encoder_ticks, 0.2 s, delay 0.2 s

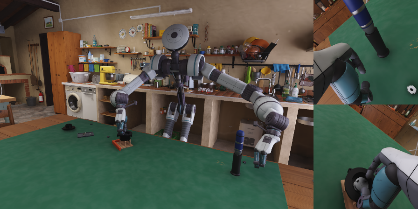R joints 64 35 -50 99 42 -64 28, 761 -75 81, -2 11 -99, 92 38 3, 17, tips 25 31 134, 26 80 136, 9 56 79. L joints 42 67 -22 66 94 -49 -39, 675 734 42, 0 0 -100, -97 26 0, 11, tips 24 -36 133, 26 -81 135, 8 -54 93. Torso joints 479. Base. Camera 1669 665 531, -86 -46 -21, -48 88 2
2779,2444,1478,3180,2520,1321,2365,17,25,31,134,26,80,136,9,56,79,2527,2813,1798,2802,3113,1487,1601,11,24,-36,133,26,-81,135,8,-54,93,479,0,0,2048

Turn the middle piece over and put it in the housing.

2790,2447,1484,3193,2529,1302,2368,16,25,33,134,26,81,136,9,55,85,2527,2813,1798,2802,3114,1487,1601,12,24,-35,134,26,-81,135,8,-54,93,479,0,0,2048
